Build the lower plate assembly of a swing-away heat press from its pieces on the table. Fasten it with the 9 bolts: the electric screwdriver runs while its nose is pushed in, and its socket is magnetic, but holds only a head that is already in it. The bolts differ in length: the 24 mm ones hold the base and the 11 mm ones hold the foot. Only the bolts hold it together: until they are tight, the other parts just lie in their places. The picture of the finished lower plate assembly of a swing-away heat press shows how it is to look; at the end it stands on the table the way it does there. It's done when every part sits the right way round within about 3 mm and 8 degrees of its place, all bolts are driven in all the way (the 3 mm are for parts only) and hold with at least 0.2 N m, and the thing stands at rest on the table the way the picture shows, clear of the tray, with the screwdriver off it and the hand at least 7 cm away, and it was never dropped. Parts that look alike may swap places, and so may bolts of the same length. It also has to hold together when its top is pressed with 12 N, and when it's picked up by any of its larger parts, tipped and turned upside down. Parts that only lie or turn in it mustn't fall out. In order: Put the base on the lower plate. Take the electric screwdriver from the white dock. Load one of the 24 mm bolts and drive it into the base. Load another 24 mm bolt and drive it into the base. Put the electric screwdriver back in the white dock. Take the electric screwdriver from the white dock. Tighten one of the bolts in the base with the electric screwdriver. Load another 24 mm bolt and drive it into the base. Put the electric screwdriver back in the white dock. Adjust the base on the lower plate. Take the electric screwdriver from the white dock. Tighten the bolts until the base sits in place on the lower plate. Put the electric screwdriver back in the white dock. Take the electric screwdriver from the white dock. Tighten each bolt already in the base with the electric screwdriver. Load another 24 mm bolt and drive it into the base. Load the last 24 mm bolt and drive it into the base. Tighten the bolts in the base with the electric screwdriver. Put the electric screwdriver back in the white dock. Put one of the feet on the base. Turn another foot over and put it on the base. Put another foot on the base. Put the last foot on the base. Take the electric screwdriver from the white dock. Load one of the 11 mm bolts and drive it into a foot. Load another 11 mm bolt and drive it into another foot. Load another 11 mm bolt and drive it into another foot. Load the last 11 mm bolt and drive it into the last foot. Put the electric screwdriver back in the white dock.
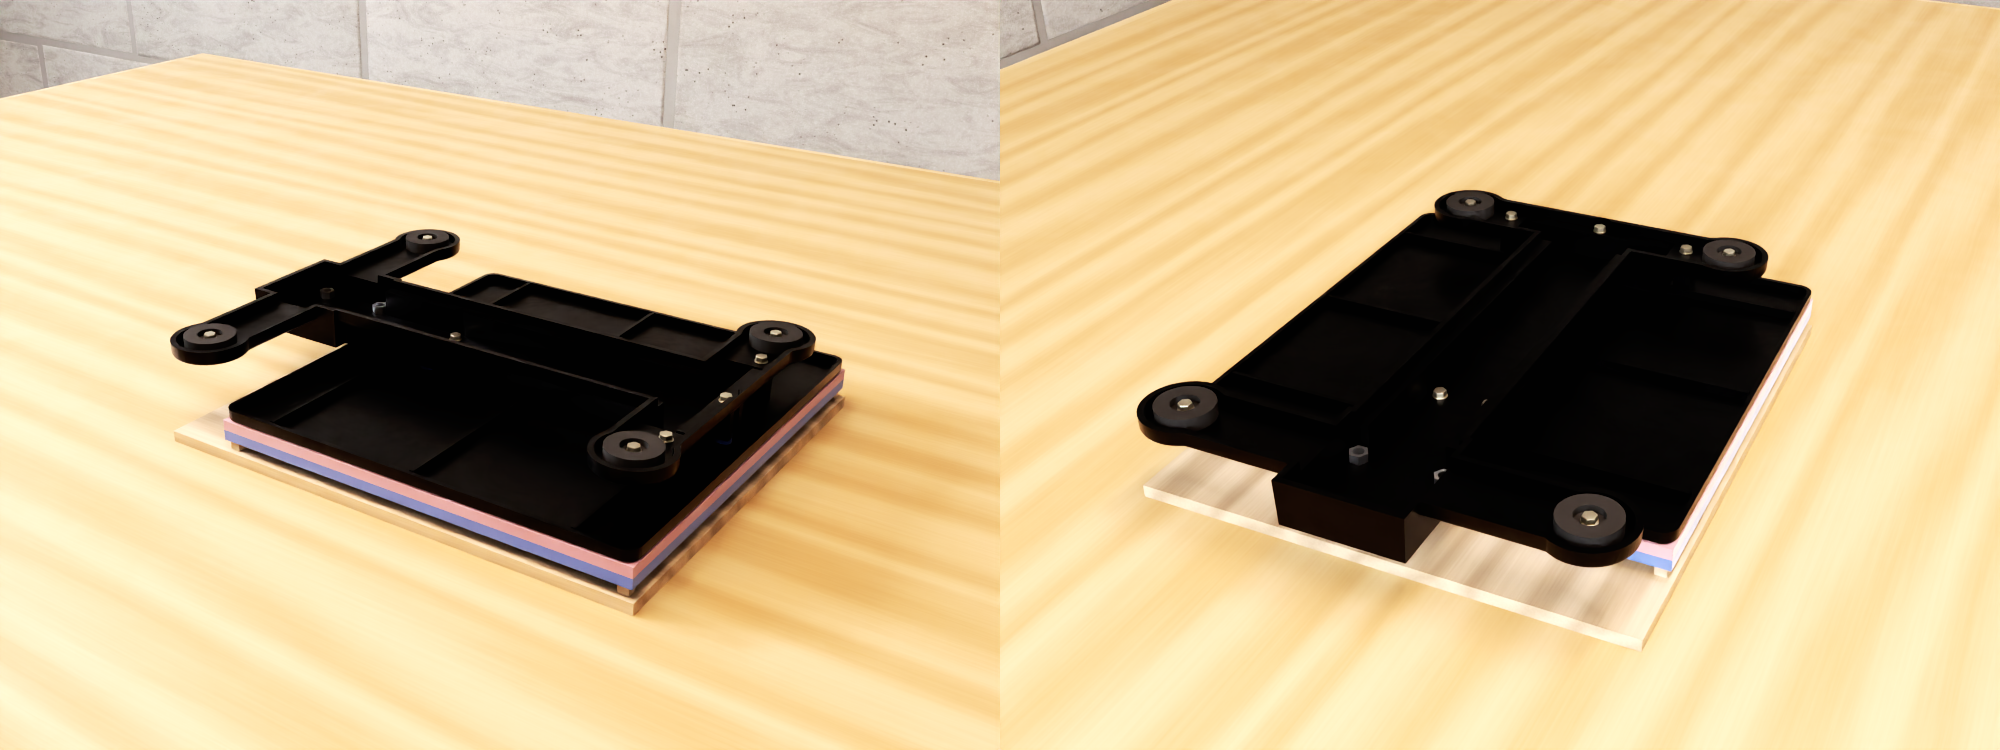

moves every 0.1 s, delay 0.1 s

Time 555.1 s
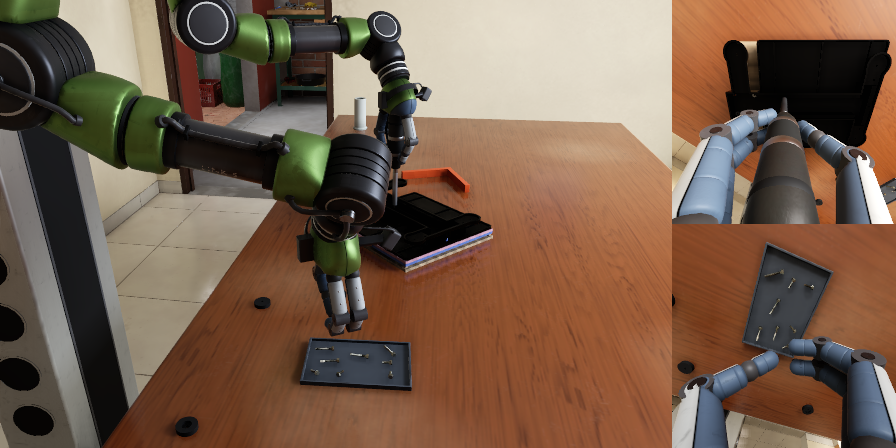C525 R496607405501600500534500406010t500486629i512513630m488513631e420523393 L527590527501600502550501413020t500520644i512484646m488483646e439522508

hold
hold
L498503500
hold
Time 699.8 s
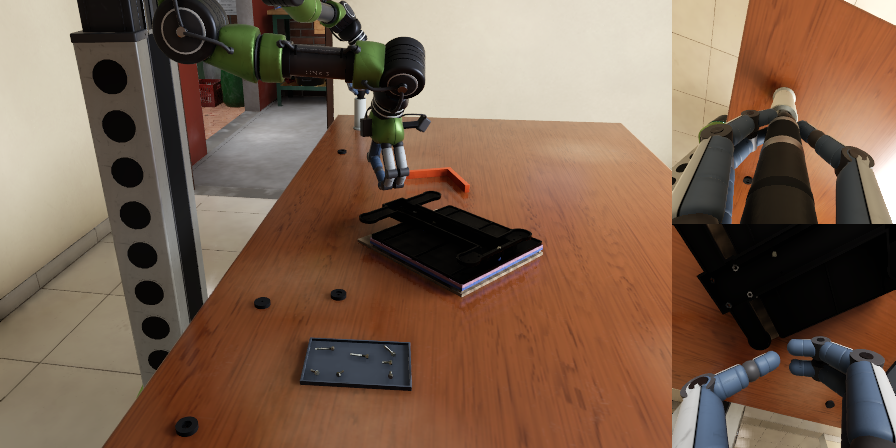C525 R519596497502600495533495406007t500487629i512512630m488512630e439523487 L516595712497600502600502508020t500520644i512484646m488483646e463512636

L499503499
L499503499
L499503499
L500504499
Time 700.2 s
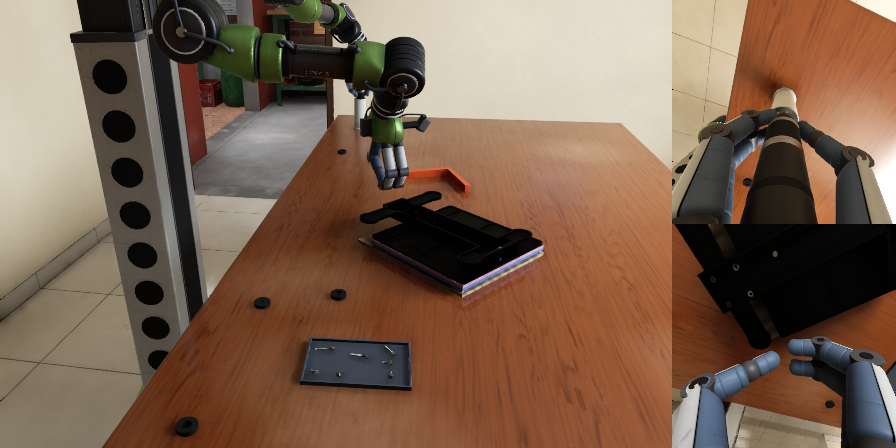C525 R519596497502600495533495406007t500487629i512512630m488512630e439523487 L516597712497600502600502508020t500520644i512484646m488483646e463512637

L500497499
hold
hold
Lm500525488
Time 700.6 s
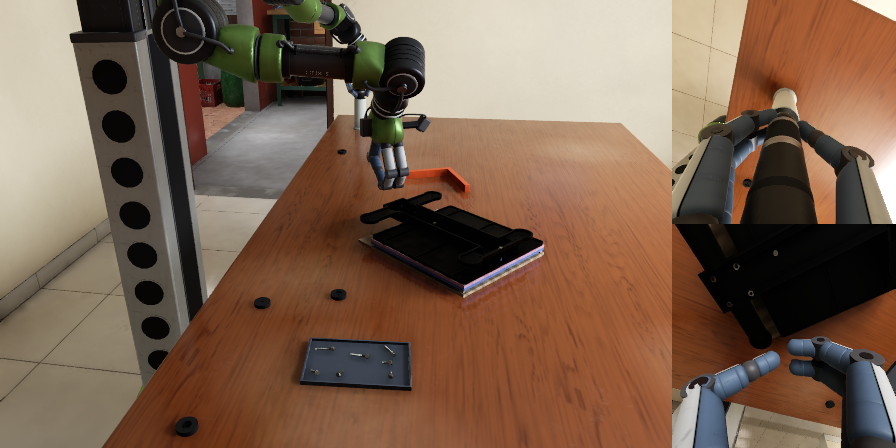C525 R519596497502600495533495406007t500487629i512512630m488512630e439523487 L516597712497600502600503508020t500520644i512484646m488482646e463512637

hold
hold
hold
hold
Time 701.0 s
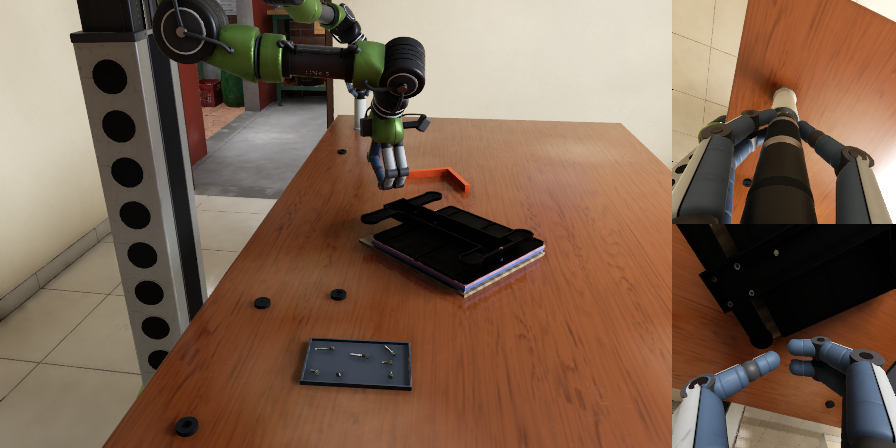C525 R519596497502600495533495406007t500487629i512512630m488512630e439523487 L516597712497600502600502508020t500520644i512484646m488482646e463512637

hold
hold
hold
L500498499t500472487i500520491m500523490
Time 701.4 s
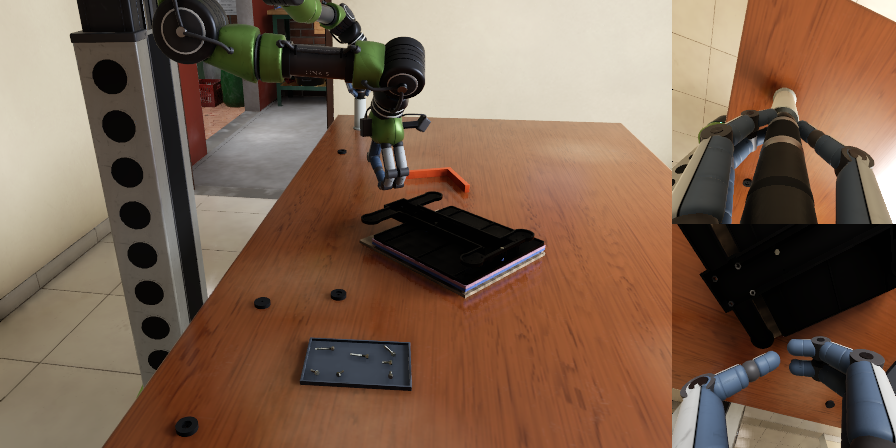C525 R519596497502600495533495406007t500487629i512512630m488512630e439523487 L516597712497600502600502508020t500520644i512484646m488482646e463512637

Lt500487495i500509496m500511496
Lt500501500i500499500m500499500
Lt500502500i500498500m500498500
Lt500503500i500498500m500498500
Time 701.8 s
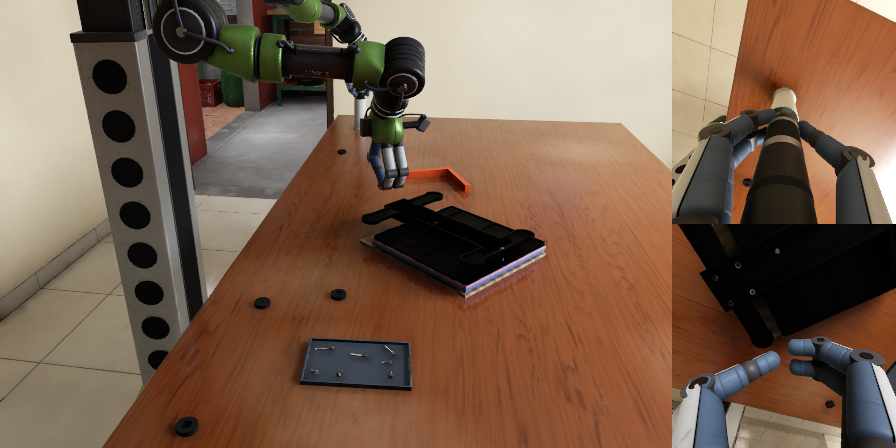C525 R519596497502600495533495406007t500487629i512512630m488512630e439523487 L516596712497600502600502508024t500522645i512482646m488480646e463512637

Lt500503500i500497500m500498500
Lt500507500i500492500m500494500
Lt500505501i500491500m500493500
Li500491500m500493500
